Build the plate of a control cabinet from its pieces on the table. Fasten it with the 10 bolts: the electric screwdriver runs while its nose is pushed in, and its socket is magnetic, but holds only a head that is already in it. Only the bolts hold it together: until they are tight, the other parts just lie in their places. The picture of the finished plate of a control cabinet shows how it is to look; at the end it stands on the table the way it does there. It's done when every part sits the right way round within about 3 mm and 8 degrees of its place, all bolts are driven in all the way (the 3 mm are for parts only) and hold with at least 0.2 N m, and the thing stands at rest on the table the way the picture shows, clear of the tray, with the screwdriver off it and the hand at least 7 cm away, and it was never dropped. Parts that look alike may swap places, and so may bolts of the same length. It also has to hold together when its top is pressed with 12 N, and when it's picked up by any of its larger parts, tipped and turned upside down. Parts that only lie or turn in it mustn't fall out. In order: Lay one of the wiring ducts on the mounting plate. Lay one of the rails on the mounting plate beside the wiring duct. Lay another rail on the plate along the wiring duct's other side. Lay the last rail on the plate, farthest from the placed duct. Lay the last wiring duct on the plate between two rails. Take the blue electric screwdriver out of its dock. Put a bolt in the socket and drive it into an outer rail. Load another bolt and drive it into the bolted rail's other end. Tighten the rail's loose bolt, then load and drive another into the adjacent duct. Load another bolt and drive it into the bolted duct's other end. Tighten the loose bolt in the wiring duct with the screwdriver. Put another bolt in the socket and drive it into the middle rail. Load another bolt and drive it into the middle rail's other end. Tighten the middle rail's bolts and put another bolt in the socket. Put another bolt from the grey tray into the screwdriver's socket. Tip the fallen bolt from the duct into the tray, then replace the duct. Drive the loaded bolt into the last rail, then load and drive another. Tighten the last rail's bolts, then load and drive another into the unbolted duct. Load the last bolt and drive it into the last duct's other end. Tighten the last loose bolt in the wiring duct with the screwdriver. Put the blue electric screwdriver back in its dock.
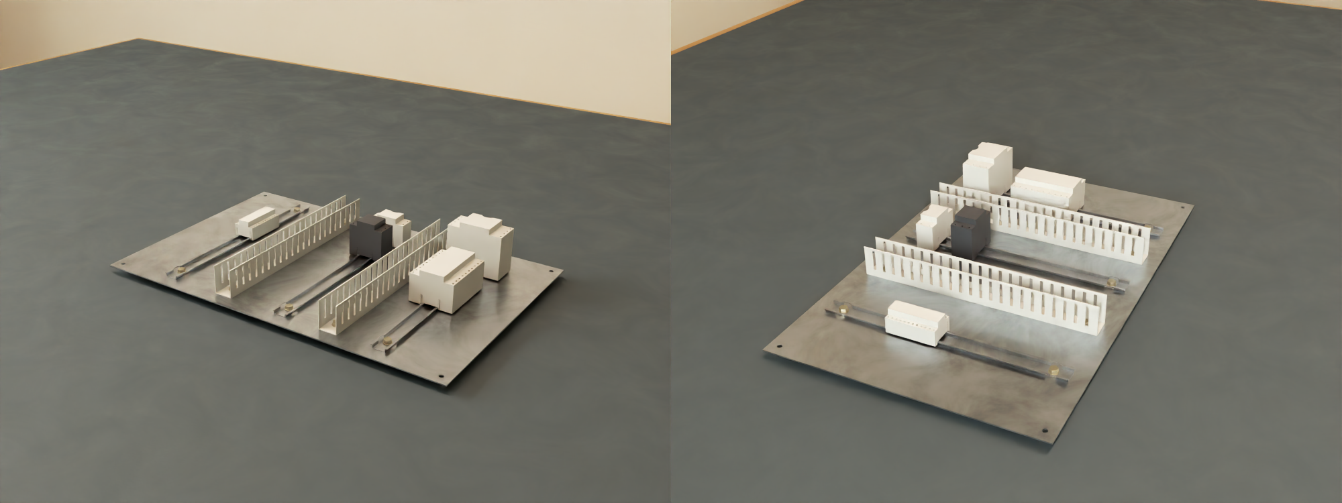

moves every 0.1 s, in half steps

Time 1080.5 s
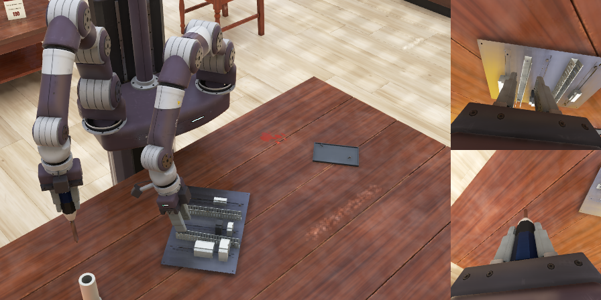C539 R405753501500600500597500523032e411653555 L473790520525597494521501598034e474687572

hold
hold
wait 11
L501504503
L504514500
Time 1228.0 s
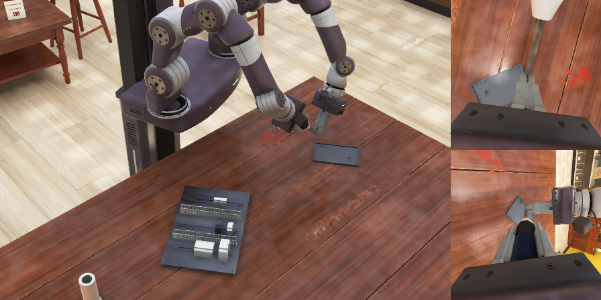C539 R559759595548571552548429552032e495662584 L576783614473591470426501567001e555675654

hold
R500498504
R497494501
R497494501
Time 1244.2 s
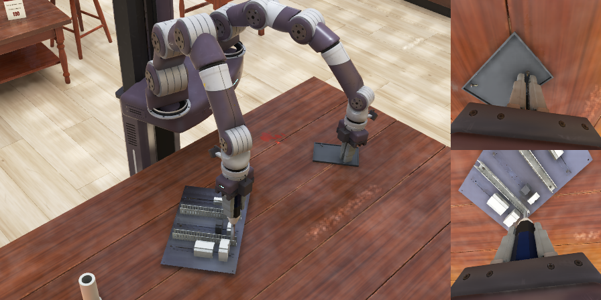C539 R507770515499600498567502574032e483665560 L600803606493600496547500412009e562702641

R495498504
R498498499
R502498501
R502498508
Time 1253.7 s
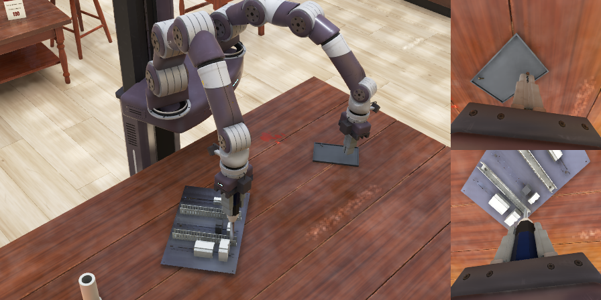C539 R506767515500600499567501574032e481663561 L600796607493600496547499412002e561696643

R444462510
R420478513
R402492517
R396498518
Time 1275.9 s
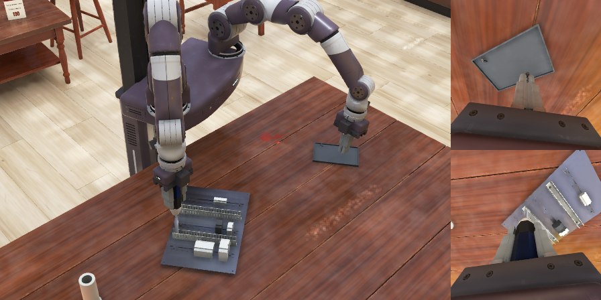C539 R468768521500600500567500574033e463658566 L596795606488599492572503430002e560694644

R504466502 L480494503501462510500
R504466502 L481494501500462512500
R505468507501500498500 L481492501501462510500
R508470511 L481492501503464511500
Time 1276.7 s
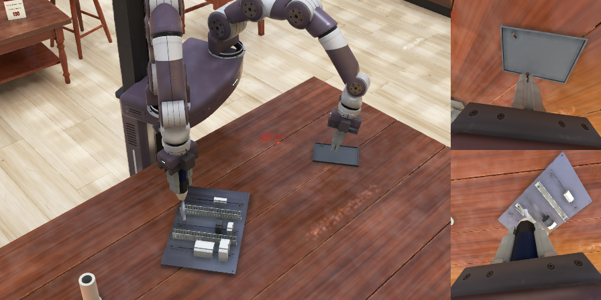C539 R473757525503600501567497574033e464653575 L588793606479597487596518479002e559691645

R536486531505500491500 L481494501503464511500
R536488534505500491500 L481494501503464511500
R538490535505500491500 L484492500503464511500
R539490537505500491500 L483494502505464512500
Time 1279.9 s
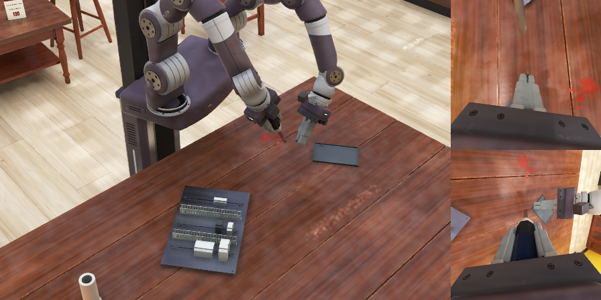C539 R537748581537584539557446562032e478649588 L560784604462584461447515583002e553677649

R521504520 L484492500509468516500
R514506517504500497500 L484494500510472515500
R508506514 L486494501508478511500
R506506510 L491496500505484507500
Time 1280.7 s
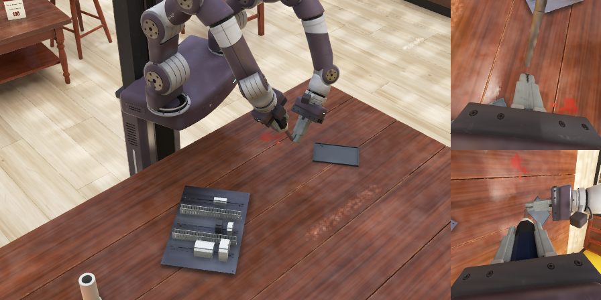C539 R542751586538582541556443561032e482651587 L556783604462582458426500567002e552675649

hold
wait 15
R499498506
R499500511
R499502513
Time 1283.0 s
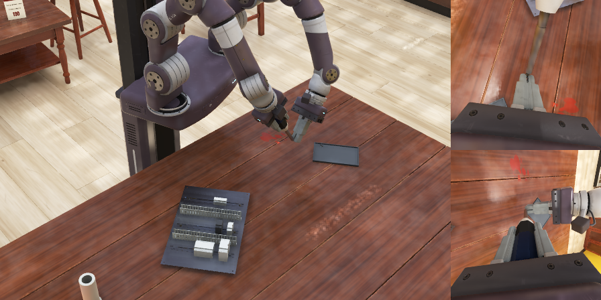C539 R542753588538583541556444561032e483652588 L556783604462582458426500568002e552675649

hold
R499496502
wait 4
R500498500
R502498501
R502500501
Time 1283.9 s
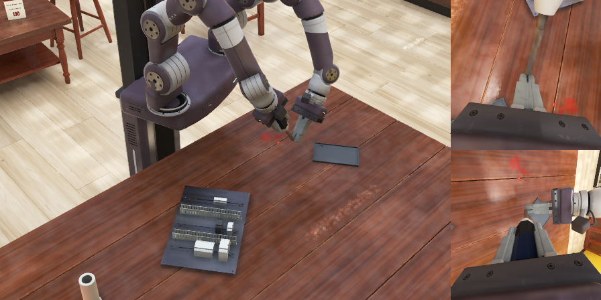C539 R543753588538583541556443561032e483652588 L556783604462582458426500568002e552675649

R502500501
R503502504
R502504505
R502506505
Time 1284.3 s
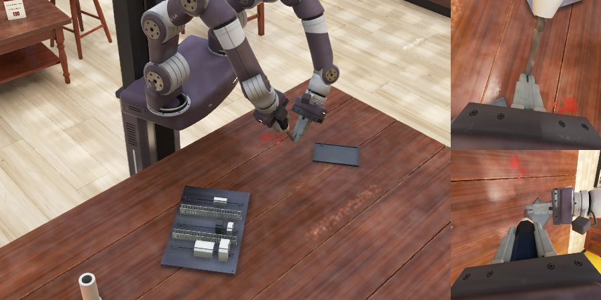C539 R543754588538583542556444561032e484653587 L557783604462583458426500567002e552675649

R503506506
hold
R502504505
R503502504
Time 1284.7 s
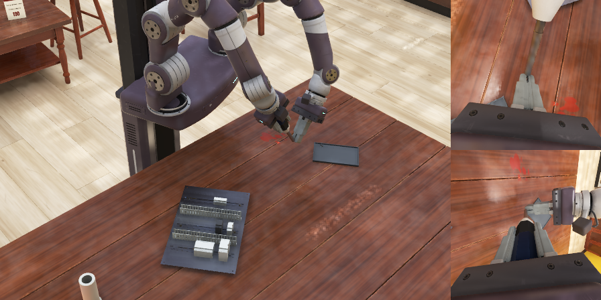C539 R544755589538583541556444561032e485653587 L557783604462583458426500567002e552675649

R501500503
R499496502
R497494501
R497494501
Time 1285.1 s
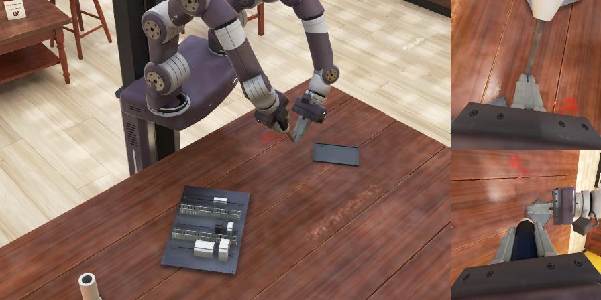C539 R543755589538583541556444561033e485653587 L557783604462583458426500567002e552675649

R497494501
hold
hold
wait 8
L497500501500500500515
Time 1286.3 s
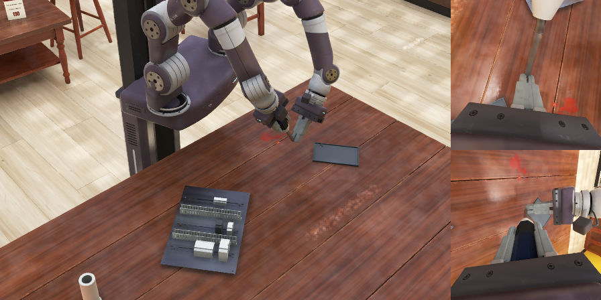C539 R543754588538583541556444561033e484653588 L557783604462582458426500568002e552675649

L497500501500500500511
hold
hold
R497496501
R496492498 L501500503
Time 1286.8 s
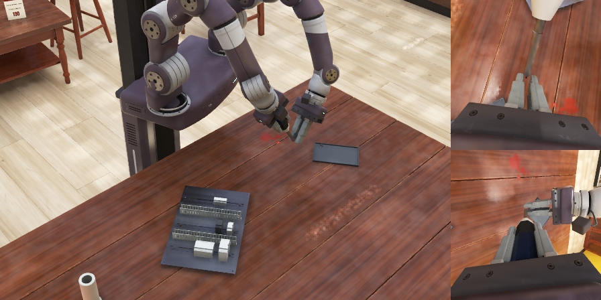C539 R543754588538582541556443561033e484653588 L556783604462582458426500568013e552675649

R492486493 L503504506
R482480483497500501500 L508510511504498500500
R468480471495500502500 L512516516509496500503
R454486454492500502500 L518518521516492500500
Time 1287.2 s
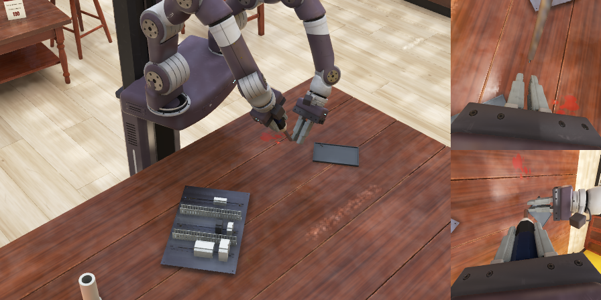C539 R540751585538583540556445562032e481651588 L558785606462583460425498567016e553677649

R441492440489500503500 L522516526523488499494
R433498431485500506500 L524514527527484497500
R429504427483500506500e478488486 L526514528531482494500
R424506426484500509500 L528512529531480494500
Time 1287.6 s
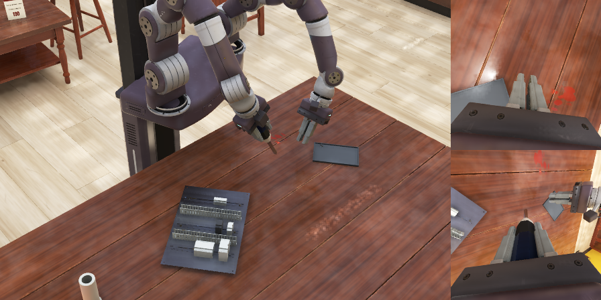C539 R527751571536588532557452566032e475649586 L563789611467590472419488557010e555677648

R423508424484500509500 L529512530528478490500
R423510424483500511500 L531514531527478488500
R422506421482500513500 L531512531526478487497
R422506421483502514500 L532514529522476485500
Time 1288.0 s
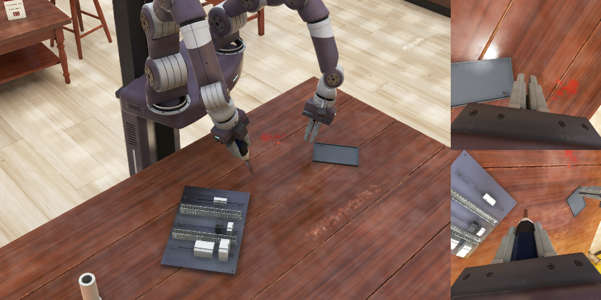C539 R511753554530593522560464571032e470648583 L570792617477596486410484540003e555677647

R422506423486502513500 L531514531521476482495
R422506423485500515500 L535512533520476481500
R422502423485500515500 L536512531516476479500
R422502421484502516500 L530516528512478479500
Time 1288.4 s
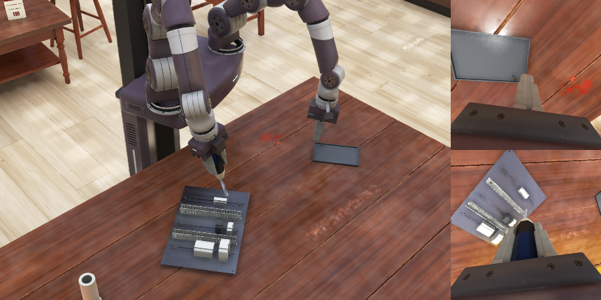C539 R494754538521597513563477574032e467649577 L578795623491599496403492522000e555677647

R423504424486502517500 L524520522507480483500
R424506426488502518500 L516522516504486489500
R423506428489502517500 L509522512504494493500
R427510430490502518500 L505518507502498496500
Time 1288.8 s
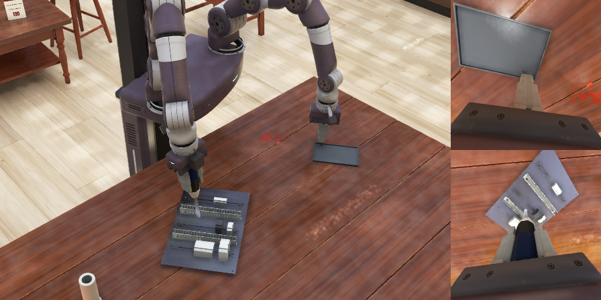C539 R480756523511599505566489574032e464651570 L582799626499600499401500511000e557680646

R434514437491502516500 L503512504
R451524452493500512500
R467532468495500509500 L498502504
R484536487
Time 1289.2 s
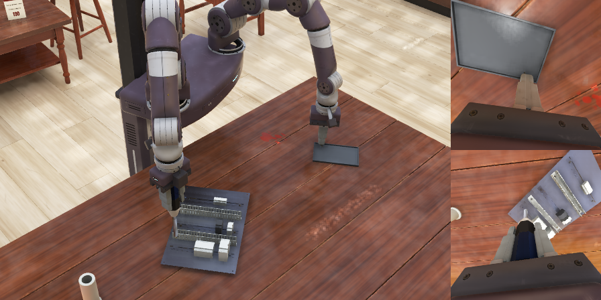C539 R468761511501600500567499574032e463656561 L582801626500600499401500511000e557682646

R496534498
R501526503
R499514502
R499504502
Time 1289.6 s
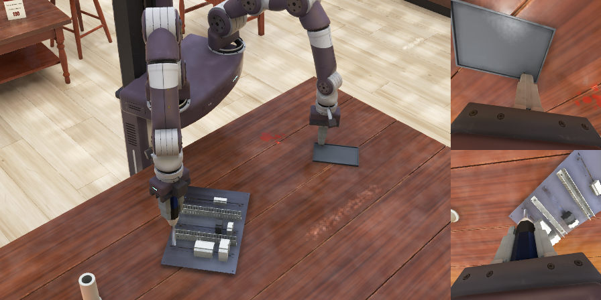C539 R467768510500600500567500574032e463659558 L582801626500600499401500511000e557682645

hold
hold
hold
hold
hold
L499498502
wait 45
R498496504
R498498504
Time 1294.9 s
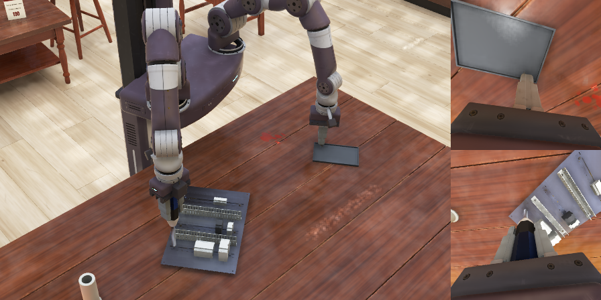C539 R467768510500600500567500574032e463660557 L582801626500600499401500511000e557682645

R498500504
R498502504
R499502502
R499500502
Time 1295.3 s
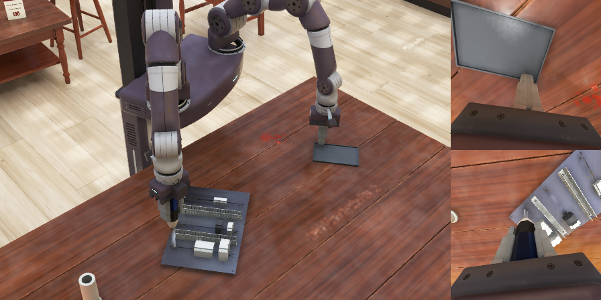C539 R467769510500600500567500574032e463660557 L582801626500600499401500511000e557682645

R499498502
R498500504
R498502504
R499500502
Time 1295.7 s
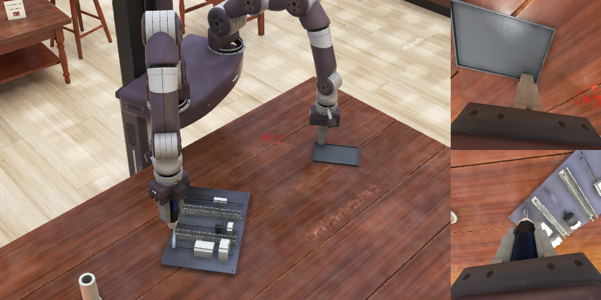C539 R467770510500600500567500574032e463661556 L582801626500600499401500511000e557682645

R499496502
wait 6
R499496502
R501498498 L501500503
L501502503
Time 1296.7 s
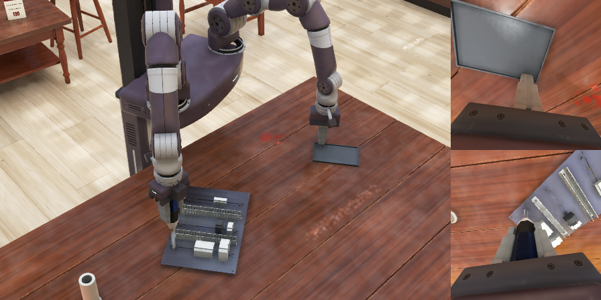C539 R467770510500600500567500574032e463661556 L582801626500600499401500511000e557682645

R501498503 L501504503
R502498505 L499504502
R498498504
R496498500
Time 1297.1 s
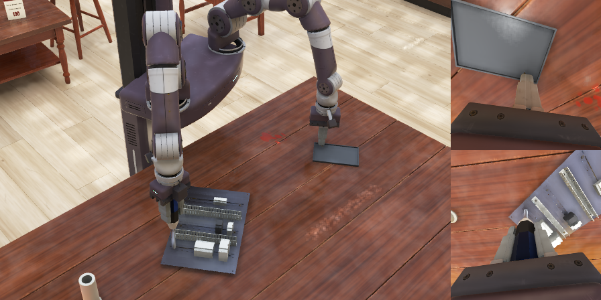C539 R467770510500600500567500574032e463661556 L582802626500600499401501511000e558682645

R499498497
R503498499
R500498504
R496498507
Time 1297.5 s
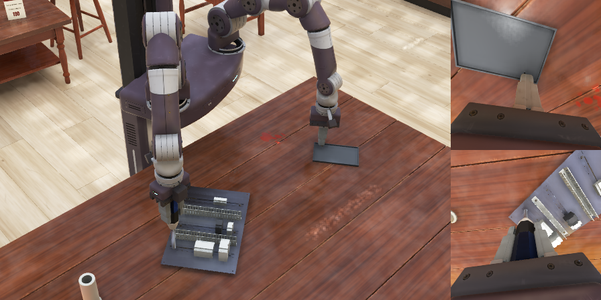C539 R467770510500600500567500574032e463661556 L582802626500600499401501511000e558682645

R497498501
R500498496
R500498496499500502500
hold
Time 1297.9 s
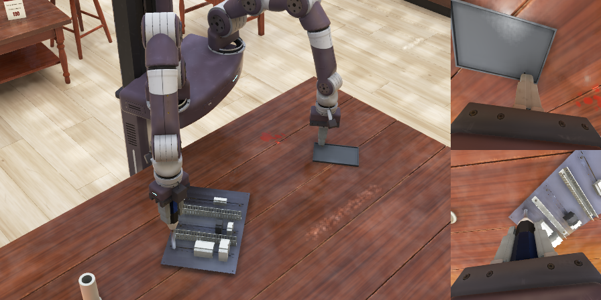C539 R467770509500600501567499574032e463661555 L582802626500600499401501511000e558682645

hold
hold
hold
hold
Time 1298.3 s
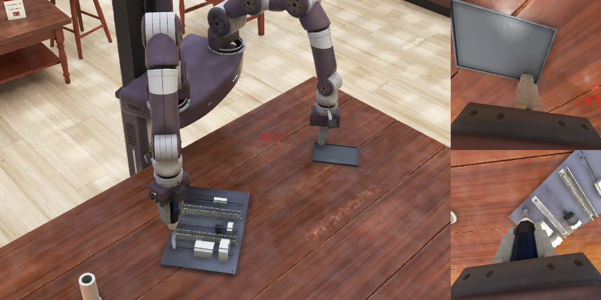C539 R467770509500600501568499574032e463661555 L582802626500600499401501511000e558682645

R499498502
L498500499
R498500504 L498500495
R499502502 L498500487
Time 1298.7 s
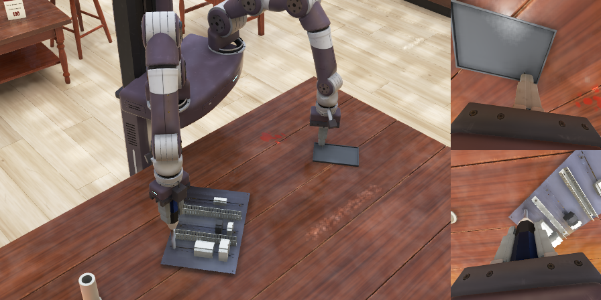C539 R467770510500600500567500574032e463661556 L582802625500600499401500511000e557682645

R499506502 L497500485
R499506502 L497500485
L496500486
R499504502 L498500487
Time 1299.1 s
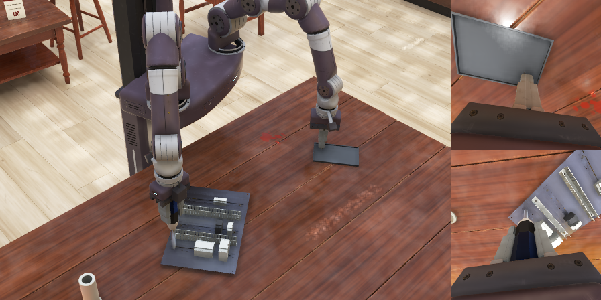C539 R467771510500600500567500574032e463661555 L582802622500600499401500511000e557683643

L498500487
L497494489500500500514
L499482497500500500506
L502468508
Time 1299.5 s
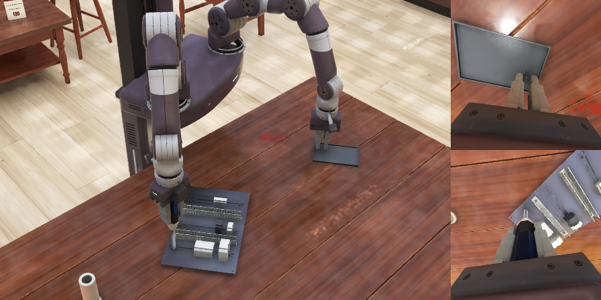C539 R467771510500600500567500574032e463662555 L581801620500600500401500511014e556683642

L501458519
R499504502 L499460522500500500507
L501474514
hold
